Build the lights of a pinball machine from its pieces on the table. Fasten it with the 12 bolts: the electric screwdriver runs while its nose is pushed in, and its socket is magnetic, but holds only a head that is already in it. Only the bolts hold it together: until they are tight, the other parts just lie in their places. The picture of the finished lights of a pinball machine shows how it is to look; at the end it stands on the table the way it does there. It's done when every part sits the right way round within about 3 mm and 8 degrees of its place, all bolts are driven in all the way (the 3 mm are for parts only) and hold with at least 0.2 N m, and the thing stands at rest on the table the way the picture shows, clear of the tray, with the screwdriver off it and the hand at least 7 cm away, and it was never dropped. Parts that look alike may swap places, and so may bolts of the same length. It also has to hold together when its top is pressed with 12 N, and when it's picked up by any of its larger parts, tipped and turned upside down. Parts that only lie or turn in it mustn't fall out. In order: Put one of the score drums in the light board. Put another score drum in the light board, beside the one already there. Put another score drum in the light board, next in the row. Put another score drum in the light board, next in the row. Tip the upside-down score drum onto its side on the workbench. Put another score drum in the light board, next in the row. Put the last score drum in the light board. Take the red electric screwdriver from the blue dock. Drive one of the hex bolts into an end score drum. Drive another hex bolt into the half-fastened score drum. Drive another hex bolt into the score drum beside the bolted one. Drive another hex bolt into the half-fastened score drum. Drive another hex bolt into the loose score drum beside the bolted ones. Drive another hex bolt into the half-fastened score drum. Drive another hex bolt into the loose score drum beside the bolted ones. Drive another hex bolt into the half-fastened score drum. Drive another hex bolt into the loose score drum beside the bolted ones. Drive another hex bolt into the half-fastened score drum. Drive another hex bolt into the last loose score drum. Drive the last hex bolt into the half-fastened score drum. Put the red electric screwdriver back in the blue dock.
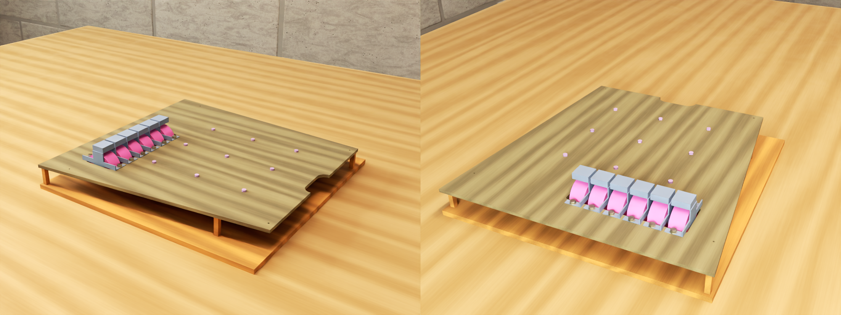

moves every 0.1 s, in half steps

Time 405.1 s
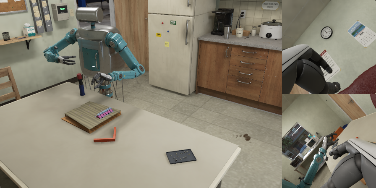C525 R357643722599501515515508401096t516488623i521606624m504606625e280649806 L410661628448547429528588538014t515474624i515432625m507456574e484673728

B496474474
hold
hold
hold
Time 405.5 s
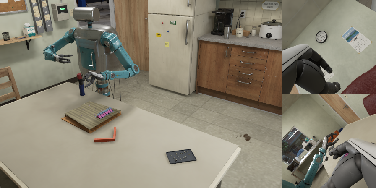C525 R350643729599502510510508401096t516488623i521606624m504606625e276649817 L399661633445547431530588536014t515474624i515432625m507456574e477673729

hold
hold
hold
hold
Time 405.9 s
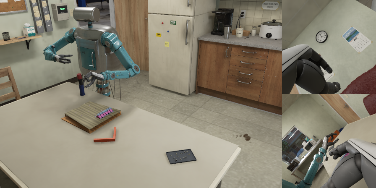C525 R350643729599502510510508401096t516488623i521606624m504606625e277649816 L399661633444547431530588536014t515474624i515432625m507456574e477673729

hold
hold
hold
hold
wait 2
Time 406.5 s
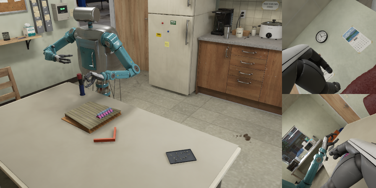C525 R350643729599502510510508401096t516488623i521606624m504606625e276649816 L399661633444547431530588536014t515474624i515432625m507456574e477673729

R500508500
R500530500
R500554498
R498576498
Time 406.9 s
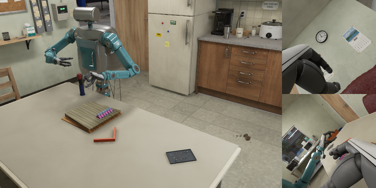C525 R350651729599501510510508401096t516488623i521606624m504606625e278653817 L399661633444547431530588536014t515474624i515432625m507456574e477673729

R498590498
R500594500
R500594500e529534503
R502594502
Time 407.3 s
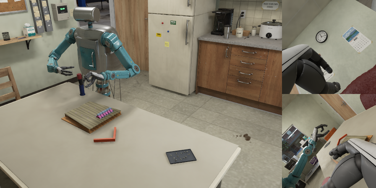C525 R349671729599501510510508401096t516488623i521606624m504606625e285661818 L399661633444547431530588536014t515474624i515432625m507456574e477673729

R502590502
R500574502
R500552500
R502526500
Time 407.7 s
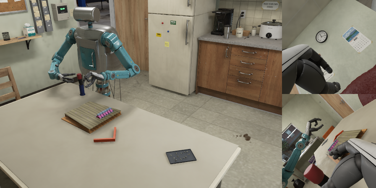C525 R350685729599501510510508401096t516488623i521606624m504606625e291668818 L399661633444547431530588536014t515474624i515432625m507456574e477673729

hold
hold
hold
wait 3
R498498500 L500506500
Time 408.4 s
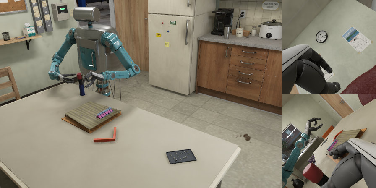C525 R350685729599502510510508401096t516488623i521606624m504606625e292668817 L399661633444547431530588536014t515474624i515432625m507456574e477673729

Re486504500 L500514500e502512500
R500498500e480512501 L500522500e502522498
Re480518503 L500530498e502528498
Re480520503 L500532498e500530498
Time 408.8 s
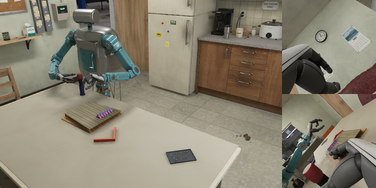C525 R350685729599502510510508401096t516488623i521606624m504606625e289670818 L399666633444547431530588536014t515474624i515432625m507456574e478677729

R500498500e480524501 L500536500e500534500
Re480524501 L500536500e500534500
Re482522501 L500532500e502530500
R500502500e486518500 L500526500e502524500
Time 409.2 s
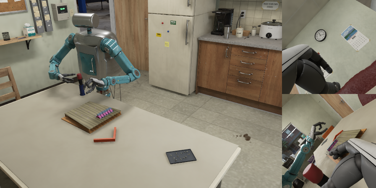C525 R350685729599502510510508401096t516488623i521606624m504606625e284675818 L399673632444547431530588536014t515474624i515432625m507456574e478684729

R500502500500500500500 L500518502
L500510502
hold
hold
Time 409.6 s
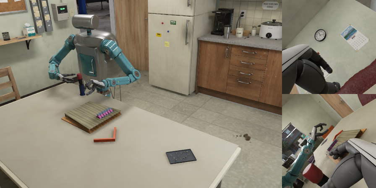C525 R350685729599502510510508401096t516488623i521606624m504606625e283676818 L399676633444547431530588536014t515474624i515432625m507456574e478685729

hold
hold
hold
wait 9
R513510504
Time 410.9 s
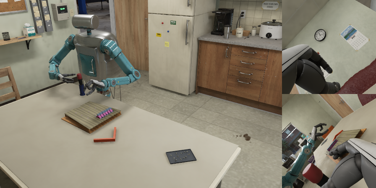C525 R350685729599502510510508401096t516488623i521606624m504606625e283676818 L399676633444547431530588536014t515474624i515432625m507456574e478685729

R532522507
R550526508
R562524508
R566516507
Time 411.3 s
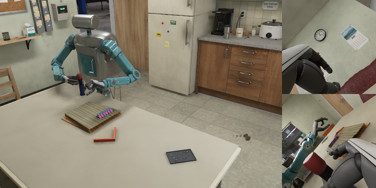C525 R361690730599502510510508401096t516488623i521606624m504606625e287680817 L399676633444547431530588536014t515474624i515432625m507456574e478685729

R568508507
R560504506
R548502506
R535502504
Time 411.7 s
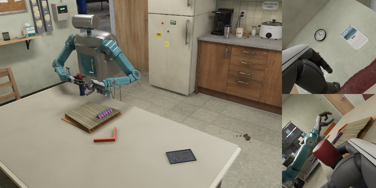C525 R373691732599502510510508401096t516488623i521606624m504606625e291683815 L399676633444547431530588536014t515474624i515432625m507456574e478685729

R529502503
R519502503
hold
R502500502
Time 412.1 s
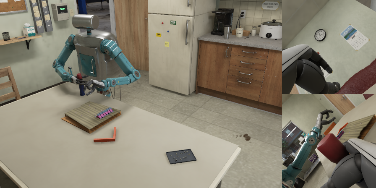C525 R376691732599502510510508401096t516488623i521606624m504606625e292684814 L399676633444547431530588536014t515474624i515432625m507456574e478685729

hold
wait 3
Rt500501500i500496501
Rt505515504i501471502m500487501
Rt513543501i500440483m501451486
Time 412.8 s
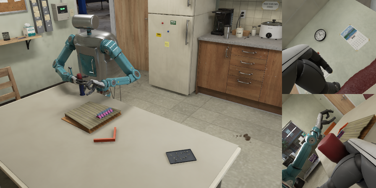C525 R376691732599502510510508401082t518495625i521587627m504598626e292684814 L399676633444547431530588536014t515474624i515432625m507456574e478685729

Rt516564488i499440453m501438461
Rt512556481i499468440m501452441
Rt507536480i500496457
Rt502517488i500505481m500496480
